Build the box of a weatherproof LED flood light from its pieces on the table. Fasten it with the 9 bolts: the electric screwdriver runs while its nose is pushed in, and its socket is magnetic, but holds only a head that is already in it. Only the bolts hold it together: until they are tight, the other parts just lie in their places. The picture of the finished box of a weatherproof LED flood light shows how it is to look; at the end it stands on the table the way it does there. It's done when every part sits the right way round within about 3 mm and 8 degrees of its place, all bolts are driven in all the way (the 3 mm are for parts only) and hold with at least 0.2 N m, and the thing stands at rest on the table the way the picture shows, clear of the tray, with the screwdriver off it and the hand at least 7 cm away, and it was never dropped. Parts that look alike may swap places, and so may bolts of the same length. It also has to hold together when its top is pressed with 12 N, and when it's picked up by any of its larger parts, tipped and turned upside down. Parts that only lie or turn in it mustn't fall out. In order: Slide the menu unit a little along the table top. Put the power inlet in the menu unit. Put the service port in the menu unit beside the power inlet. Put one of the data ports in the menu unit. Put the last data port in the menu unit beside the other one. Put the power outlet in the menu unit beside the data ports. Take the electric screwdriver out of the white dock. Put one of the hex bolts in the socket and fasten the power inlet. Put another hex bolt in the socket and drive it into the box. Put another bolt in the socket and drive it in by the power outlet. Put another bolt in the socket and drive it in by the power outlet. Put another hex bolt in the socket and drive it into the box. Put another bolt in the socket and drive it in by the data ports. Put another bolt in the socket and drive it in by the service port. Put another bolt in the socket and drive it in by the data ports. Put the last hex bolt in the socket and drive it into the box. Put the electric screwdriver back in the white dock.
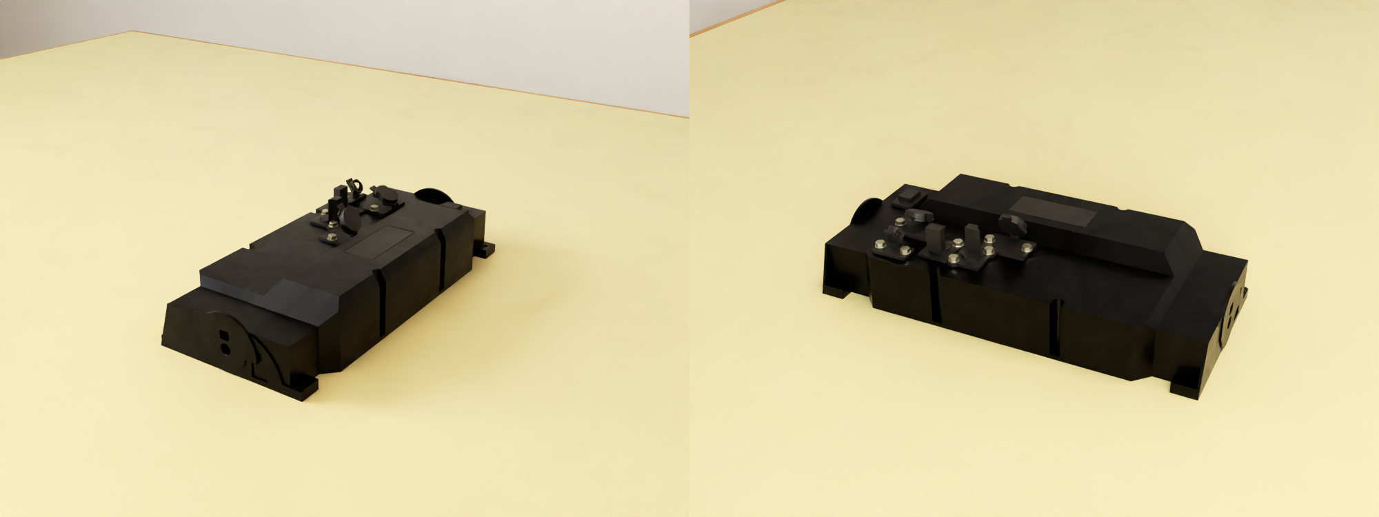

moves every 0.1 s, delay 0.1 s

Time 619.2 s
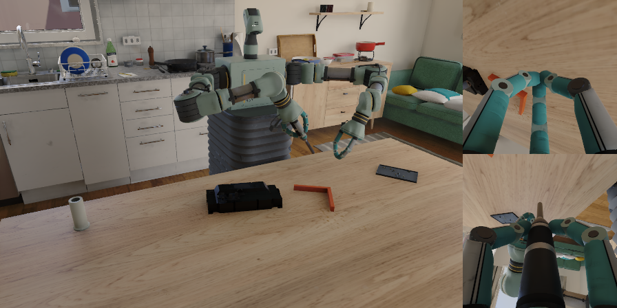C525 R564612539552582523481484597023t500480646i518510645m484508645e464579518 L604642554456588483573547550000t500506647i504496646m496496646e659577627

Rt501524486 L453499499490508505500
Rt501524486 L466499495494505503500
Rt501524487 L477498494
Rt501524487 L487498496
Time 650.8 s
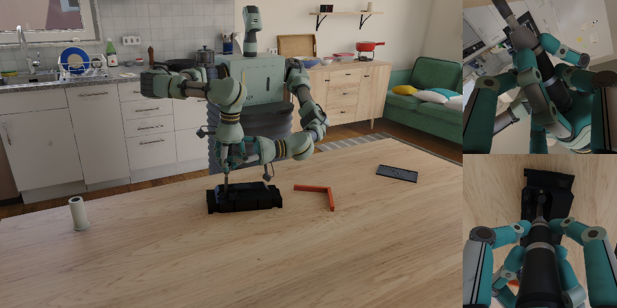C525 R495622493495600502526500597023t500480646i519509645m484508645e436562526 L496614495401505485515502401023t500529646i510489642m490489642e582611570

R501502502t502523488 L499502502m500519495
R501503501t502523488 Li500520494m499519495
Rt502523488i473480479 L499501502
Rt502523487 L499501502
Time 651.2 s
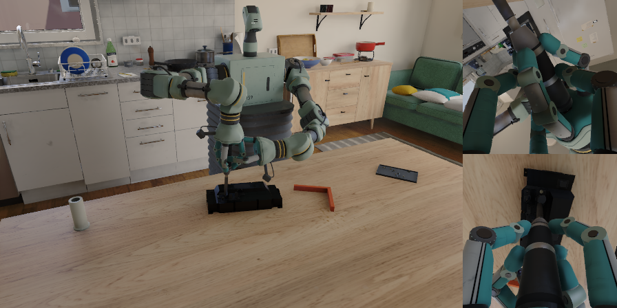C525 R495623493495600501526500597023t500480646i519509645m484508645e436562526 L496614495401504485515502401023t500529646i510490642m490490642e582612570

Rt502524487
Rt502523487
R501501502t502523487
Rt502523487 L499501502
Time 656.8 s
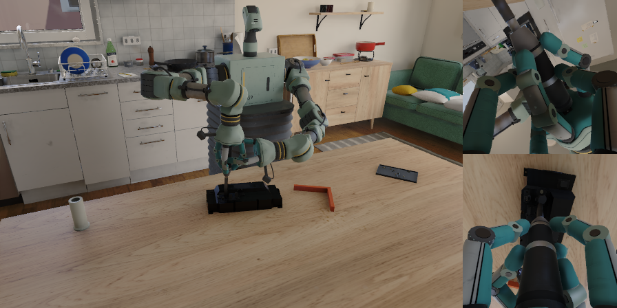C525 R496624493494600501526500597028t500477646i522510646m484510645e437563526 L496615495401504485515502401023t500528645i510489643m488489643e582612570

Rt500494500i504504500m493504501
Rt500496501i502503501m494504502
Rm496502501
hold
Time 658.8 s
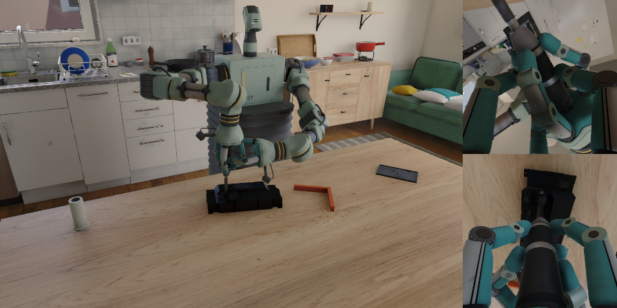C525 R495624493495600501526500597023t500480645i519511646m486509644e436563526 L496615495401505485515502401023t500528645i510489643m488490643e581612570

hold
R500496502
L500496503t500472486
R501496502 Lm501519493
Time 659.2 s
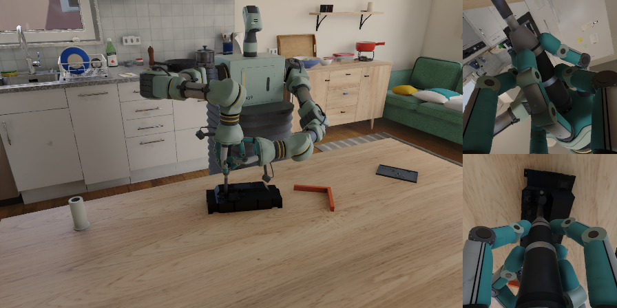C525 R495623493495600501526500597023t500479645i519511646m485509644e436563526 L496615495401505485515502401023t500528645i511489643m489489643e582612570

hold
hold
Rm522487485 Lm501519494
Ri472482481
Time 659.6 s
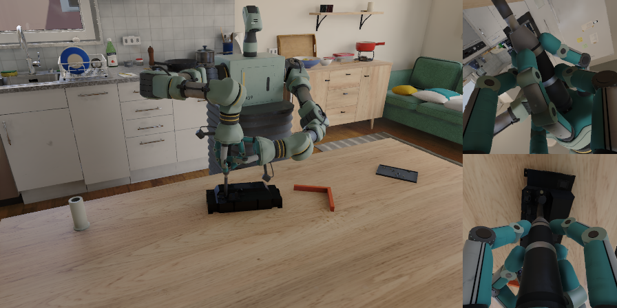C525 R495623493495600501526500597023t500479645i519511646m485509644e436562526 L496614495401505485515502401023t500528645i511489643m489490643e582612570

L500498502
Lt500482493i498510497m503509497
Lt500497499i500502499m500502499
Lt500501500i501499500m499500500
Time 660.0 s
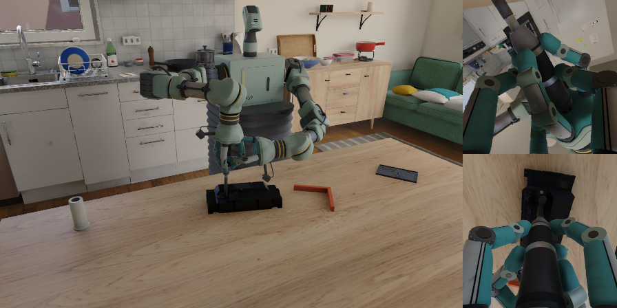C525 R495623493495600501526500597023t500479645i519511646m485509644e436562526 L496614495401505485515502401023t500528645i511489643m489489643e582612570

Lt500503500i503499500m497499500
Ri473482481 Lt500503500i504498501m496499501
Lt500506500i510496501m490496501
Lt500508501i516494503m483494503
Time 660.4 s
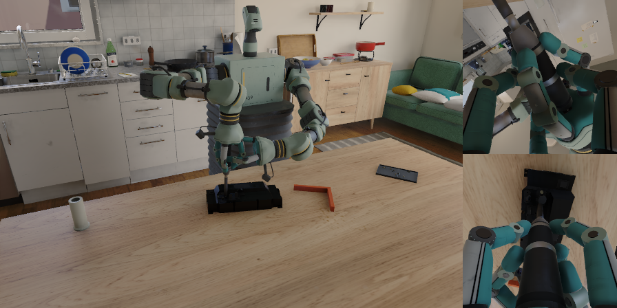C525 R495623493495600501526500597023t500479645i518511646m485508644e436562526 L496614495401505485515502401028t500532645i512488643m487488643e582612570

Lt500505501
Lt500501501i510497502m490497502
Lt500498500i505499501
Lt500498500i503500501m498500501
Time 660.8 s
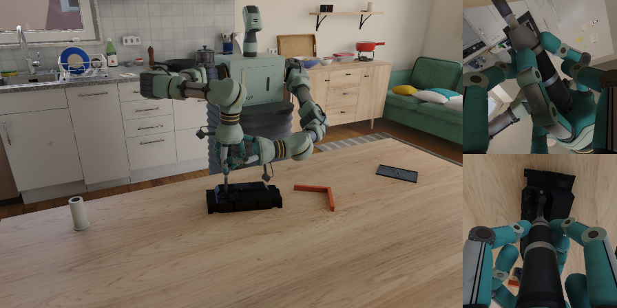C525 R495623493495600501526500597023t500479645i519511646m485508644e436562526 L496614495401505485515502401052t500538646i527483646m472483645e582612570

Lm498500501
Lt500499500m497500501
Li501500500
Ri473481481
Li502500500
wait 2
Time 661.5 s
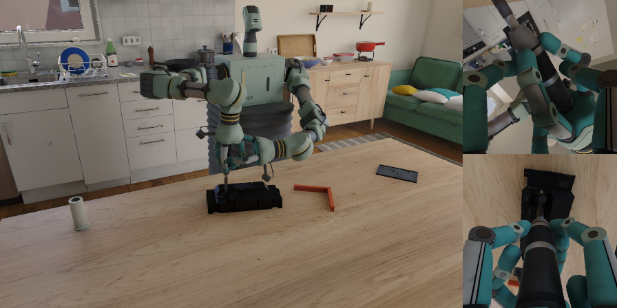C525 R495623493495600501526500597023t500479645i519511646m485508644e436562526 L496614495401505485515502401054t500536646i530483646m470482647e582612570

hold
hold
L502498503i502500501
R500499501 L505498503
L510498503
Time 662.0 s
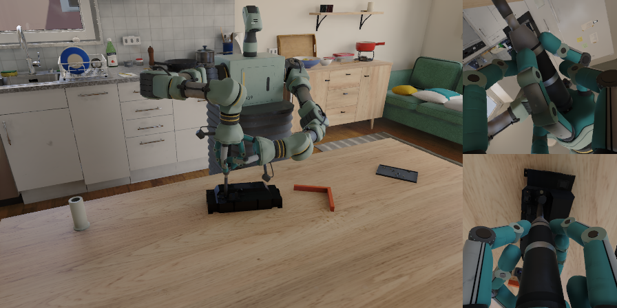C525 R495623493495600501526500597023t500479645i519511646m485508644e436562526 L496614495401505485515502401055t500536646i531482647m470483647e582612570

L514498504i499500500
Ri473481480 L516498504
L518498505
L526497506m501500500
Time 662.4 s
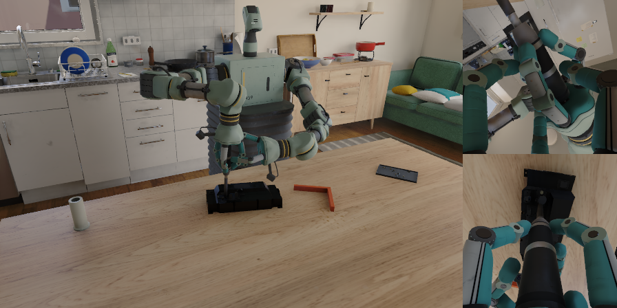C525 R495623493495600502526500597023t500479645i519511646m485508644e436563526 L501614496401505485515502401055t500536646i531482647m469483647e585612570

R501497502 L535496508m501500500
R503497502499500503500 L543496510
R507497502499500506500 L547496511
R511497502499500510500 L547496510
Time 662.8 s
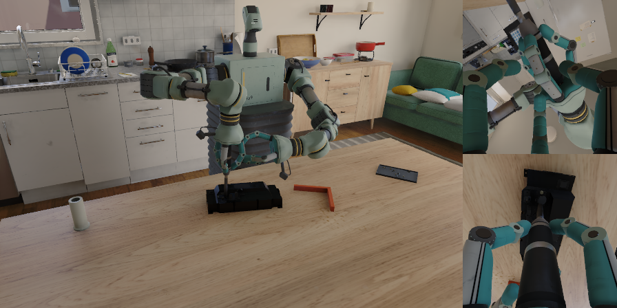C525 R495623493494600501526500597023t500479645i519511646m485508644e436562526 L512613498401505484516502401055t500536646i531482647m470483647e594613573

R514498502498500513500 L546496509
R516500502498500515500 L544495509
R517501503498500516500 L541496508
R517501503498500516500 L533496507
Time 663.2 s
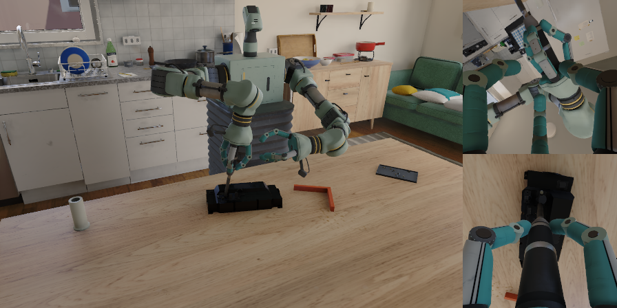C525 R499623493481598500525505597023t500479645i519511646m485509644e446559523 L526613500401505485516502401055t500536646i531482647m470483647e606613577

R516502503498500515500 L523497504
R513501502499500513500i473480480 L512497503
R510500502499500510500
R507497502
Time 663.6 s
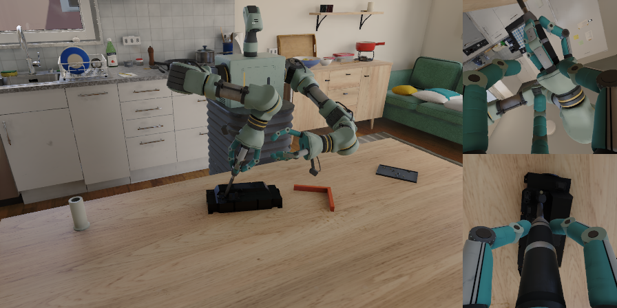C525 R504625494463593499524511596023t500479645i519511646m485509644e460556520 L536612501401505485515502401055t500536646i531482647m470483647e611612579

R504493502
R502488501
R500484501500500499500
R498481501500500497500
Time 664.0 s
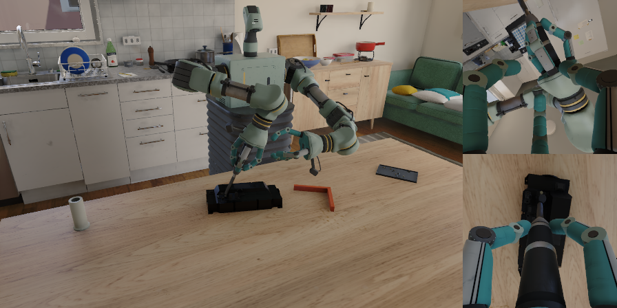C525 R505623494460591498524512596023t500479645i519510646m485508644e464555520 L536612501401505485515502401055t500536646i531482647m470483647e611612579

R497480501500500496500
R497485501500500496500
hold
hold
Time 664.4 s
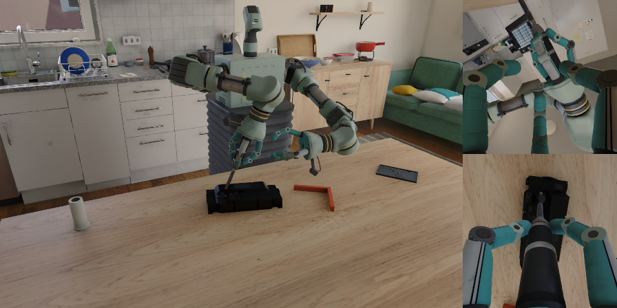C525 R504618493464593498524511596023t500479645i519510646m485508644e462552521 L536612501401505485515502401055t500536646i531482647m470483647e611612579

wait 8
Rt501521489
Rt501521489
Rt501521489
Rt501521489
Rt501521489
Rt501521489
Rt501521489
Rt501521489
Rt501521489
Rt501521489
Rt501521489
Rt501521489
Rt501521489m521487486
Rt501521489
Rt501521489
Rt501521489
Rt501521489
Rt501521489
Rt501521489
Rt501521489i473480479
Rt501521489
Rt501521489
Rt501521489
Rt501521489
Rt501521489
Rt501521489
Rt501521489
Rt501521489
Rt501521489i473479479
Rt501522489
Rt501522489
Rt501522489
hold
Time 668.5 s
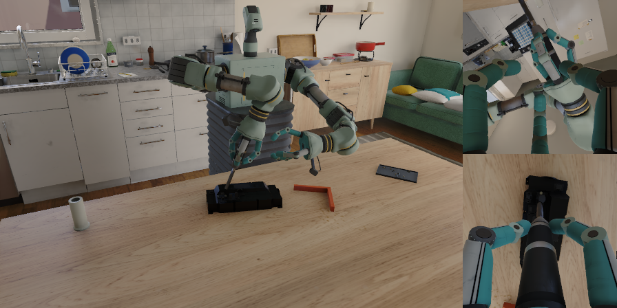C525 R504618493464593499524511596023t500479646i519510646m485508644e461552521 L536612501401505485515502401055t500536646i531482647m470483647e611612579

Rt501522488
Rt501522488
Rt501522488
Rt501522488
Rt501522488
Rt501522488
Rt501522489
Rt501522489
Rt501522489
R501496502t501522489 L503499503i499501500
R502491503501499499500t501522489 L508500504498500498500t500497500i494503499m505503499
R505485507502499497500t501522489m520488487 L518502507495500495500t500493499i490506497m510506497
R514481513503497492500t501522489 L531504511491501490500t500490497i486508495m514508495
R524482521505495487500t501522489 L543506515488502486500t500493499i492505498m508505498
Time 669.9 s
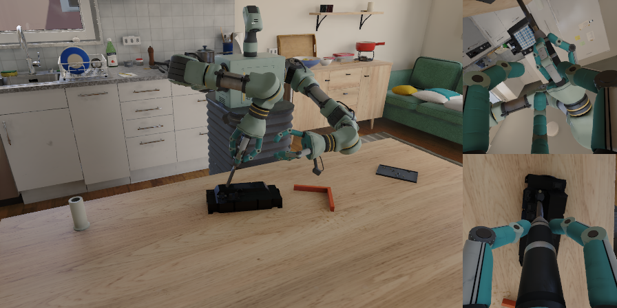C525 R505615494466594500524509597023t500479646i519510646m485508644e461551521 L539613502401507485515498401042t500531646i524486645m475486645e613612580

R536486529506493483500t501522489 L552508517485503484500t500493499i492505498m508505498
R543492535507492480500t501522489 L556509517484503483500t500494499i494503498m506503499
R545497538507492479500t501522489 L557510517484504482500t500503502i507496503m493496503
R545499538507492478500t501522489 L557511518485505482500t500501503i506496504m494496504
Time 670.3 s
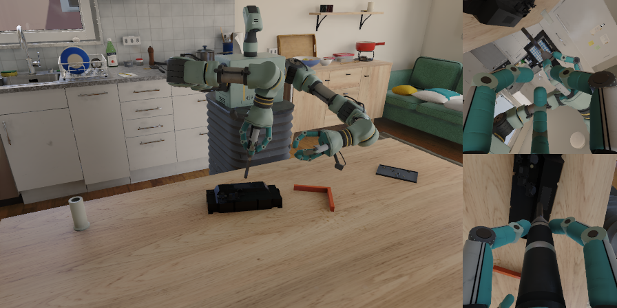C525 R518612504485599504516498599023t500479646i519510646m485508644e459552521 L557616507404523485511479403022t500523644i515492643m485492643e624607585

R546499538507492477500t501522488 L557511519485506482500t500502501i502499502m498498502
R548498538506491477500t501522488 L557512520485507482500t500495498i493504498m507504498
R549498540505491476500t501522488 L557511520485508482500t500499500i501500500m500500501
R549499541505491476500t501522488 L557511521486509482500t500498501i500500501m501501501
